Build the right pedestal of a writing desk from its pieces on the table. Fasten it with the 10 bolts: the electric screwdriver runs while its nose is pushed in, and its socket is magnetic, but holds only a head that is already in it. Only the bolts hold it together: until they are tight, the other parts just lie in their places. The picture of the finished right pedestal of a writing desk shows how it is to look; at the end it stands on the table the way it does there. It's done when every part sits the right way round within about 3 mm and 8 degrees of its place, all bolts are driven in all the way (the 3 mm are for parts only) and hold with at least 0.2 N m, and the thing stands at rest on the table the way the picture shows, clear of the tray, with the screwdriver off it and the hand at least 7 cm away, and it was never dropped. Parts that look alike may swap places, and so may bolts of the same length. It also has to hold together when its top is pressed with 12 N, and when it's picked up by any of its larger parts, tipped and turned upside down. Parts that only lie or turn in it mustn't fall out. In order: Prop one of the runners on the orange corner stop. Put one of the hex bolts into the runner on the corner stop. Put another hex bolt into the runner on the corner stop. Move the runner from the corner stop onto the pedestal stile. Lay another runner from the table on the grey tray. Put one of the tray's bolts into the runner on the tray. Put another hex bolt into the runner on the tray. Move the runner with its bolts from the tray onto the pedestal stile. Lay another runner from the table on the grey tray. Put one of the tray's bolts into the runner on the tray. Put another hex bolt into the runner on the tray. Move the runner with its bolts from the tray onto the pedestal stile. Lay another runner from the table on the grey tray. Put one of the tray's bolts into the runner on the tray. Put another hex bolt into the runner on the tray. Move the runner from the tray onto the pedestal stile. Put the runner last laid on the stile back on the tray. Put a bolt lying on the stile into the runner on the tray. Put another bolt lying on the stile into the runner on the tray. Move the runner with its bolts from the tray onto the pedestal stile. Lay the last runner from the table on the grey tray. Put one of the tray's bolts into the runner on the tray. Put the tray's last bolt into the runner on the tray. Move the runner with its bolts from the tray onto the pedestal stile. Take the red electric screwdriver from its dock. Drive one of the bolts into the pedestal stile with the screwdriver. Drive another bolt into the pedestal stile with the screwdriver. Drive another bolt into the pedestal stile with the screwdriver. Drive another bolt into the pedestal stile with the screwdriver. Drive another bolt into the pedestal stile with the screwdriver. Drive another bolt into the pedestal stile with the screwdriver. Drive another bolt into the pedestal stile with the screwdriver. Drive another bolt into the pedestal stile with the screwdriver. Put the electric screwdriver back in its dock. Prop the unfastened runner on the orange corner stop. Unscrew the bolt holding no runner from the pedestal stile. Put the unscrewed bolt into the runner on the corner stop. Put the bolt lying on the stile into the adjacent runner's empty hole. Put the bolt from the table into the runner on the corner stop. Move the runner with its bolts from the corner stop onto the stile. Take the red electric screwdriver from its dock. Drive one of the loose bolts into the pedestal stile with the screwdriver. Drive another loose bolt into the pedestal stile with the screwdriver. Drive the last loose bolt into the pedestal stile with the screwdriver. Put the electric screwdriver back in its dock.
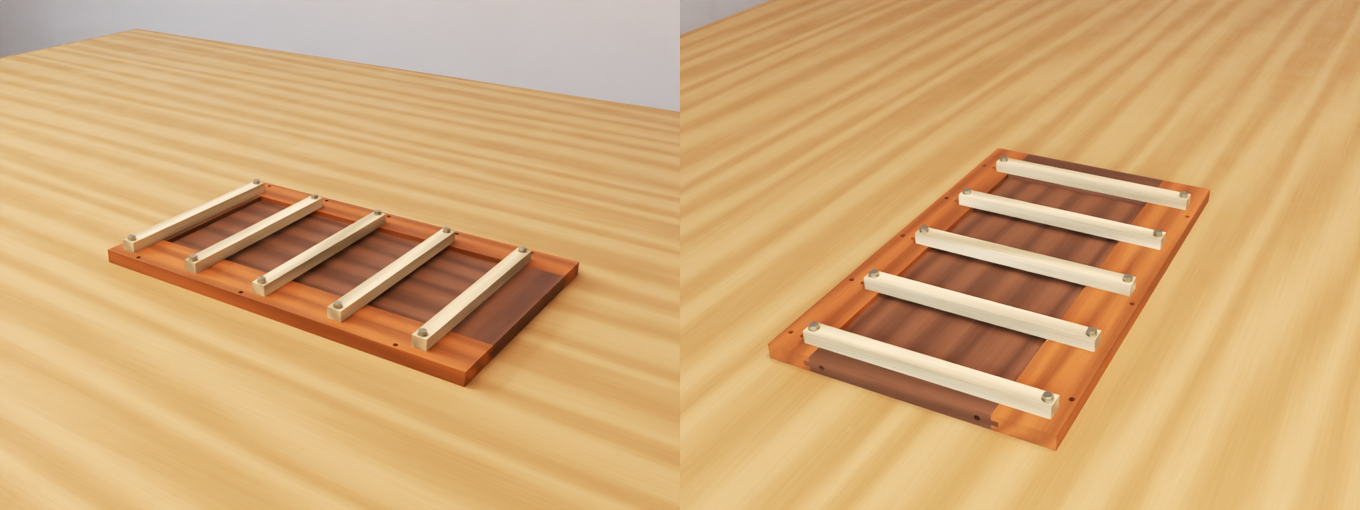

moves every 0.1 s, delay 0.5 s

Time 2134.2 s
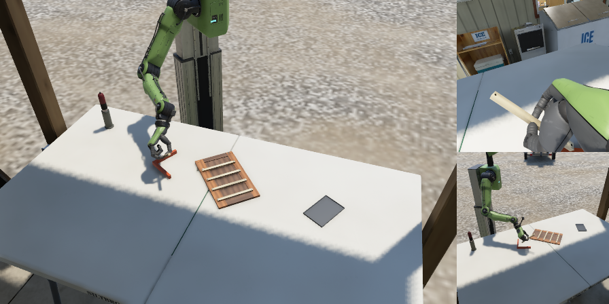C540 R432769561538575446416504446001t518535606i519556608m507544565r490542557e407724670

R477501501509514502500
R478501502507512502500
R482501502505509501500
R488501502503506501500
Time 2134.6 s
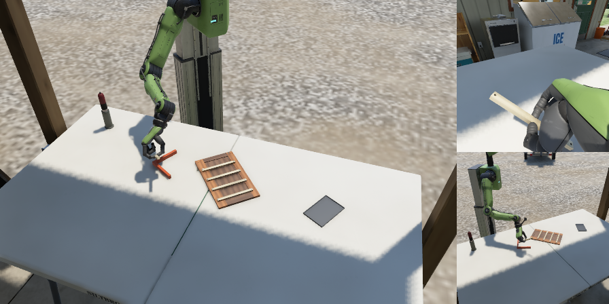C540 R421770562520586454405506470001t518535606i519556608m507544565r490542557e412722662

R494500501501503500500
hold
R500499500500500500500
hold
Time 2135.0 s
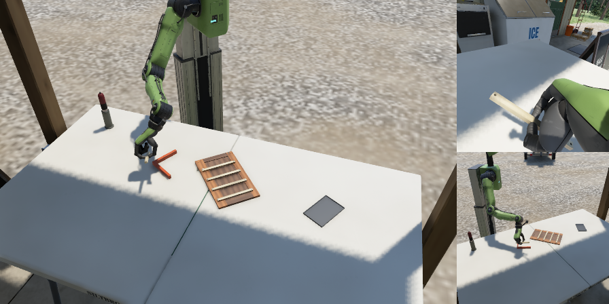C540 R412771563510592461401507490001t518535606i519556608m507544565r490542557e415720657

hold
R502500500 B502500506
R510499498500498499500 B506500521
R524498493501495497500 B511500539
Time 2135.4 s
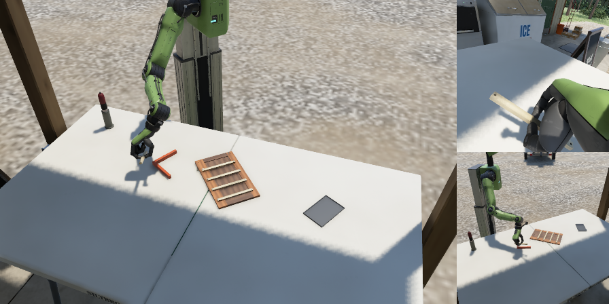C540 R409771563508592463400506494001t518535606i519556608m507544565r490542557e415719656

R535497490501492497500 B515501550
R533498493501493497500 B515501551
B511500540
R490499503499502501500 B506500521
R469501505498506503500
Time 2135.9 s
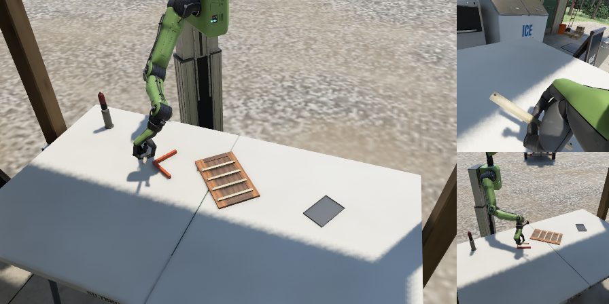C540 R420771559512592463401508488001t518535606i519556608m507544565r490542557e424720650

R464503504499507503500
R474503502499506503500
R487501500
hold
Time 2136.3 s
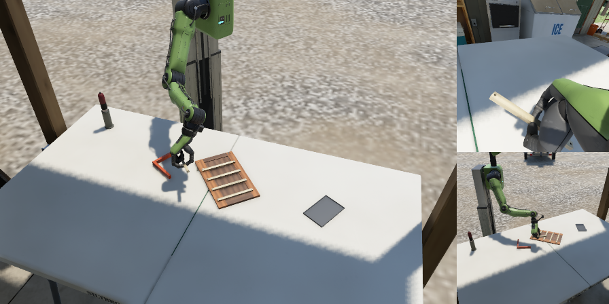C540 R459770548522592468406511468001t518535606i519556608m507544565r490542557e441720640

R499499501500501500500
hold
R500500500500500500500
hold
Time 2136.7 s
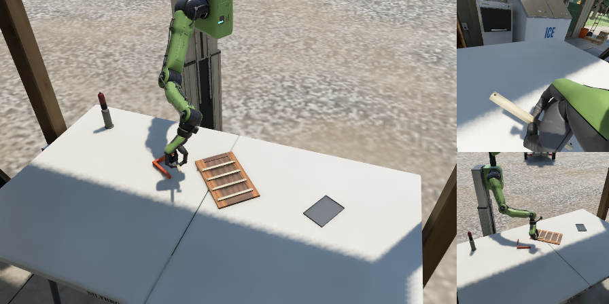C540 R447771549515592465403507476001t518535606i519556608m507544565r490542557e436719641

hold
hold
hold
hold
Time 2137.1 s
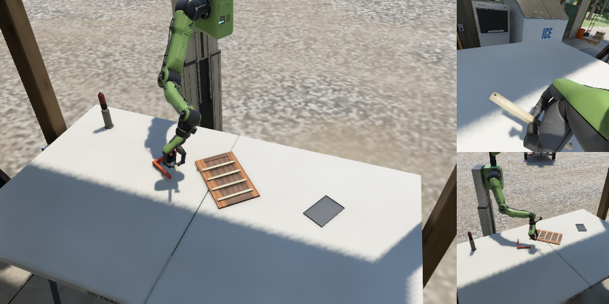C540 R446771549514592465403506477001t518535606i519556608m507544565r490542557e435719641

R498499503501501501500
R494499508503503502500
R489499516506506504500
R485500523509508506500
R482500527511510507500
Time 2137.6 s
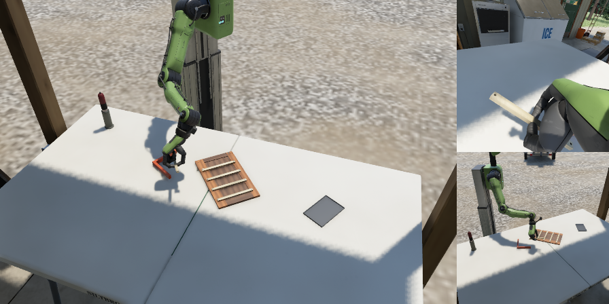C540 R446771549514592465403506477001t518535606i519556608m507544565r490542557e435719641

R481499528512512507500
R480499529512513507500
R480500530512513507500
R479505531513512507500
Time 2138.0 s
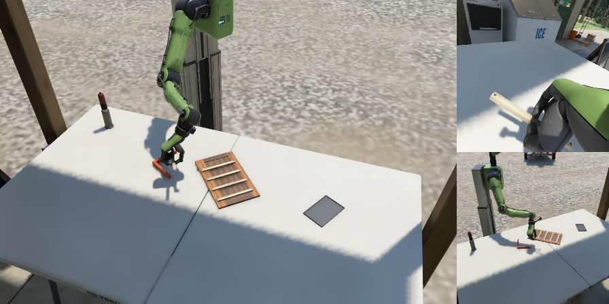C540 R441771555506596472401502485001t518535606i519556608m507544565r490542557e434719642

R478513532512511507500
R482523527509507505500
R488532520505502501500
R494532512502498499500
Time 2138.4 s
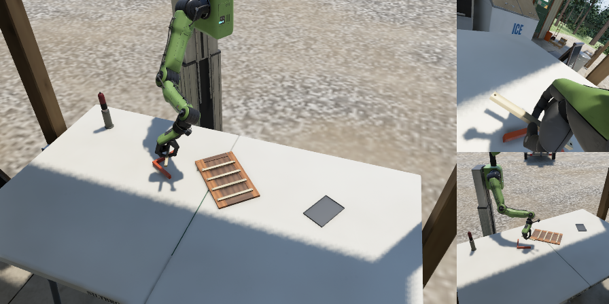C540 R432771569492599489400493503001t518535606i519556608m507544565r490542557e433719642

R498525505499497498500
R500515500498498498500
hold
hold
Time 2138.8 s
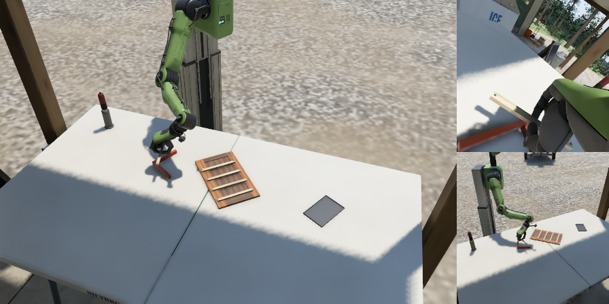C540 R424781581485599503402485512001t518535606i519556608m507544565r490542557e433721645

hold
hold
hold
hold
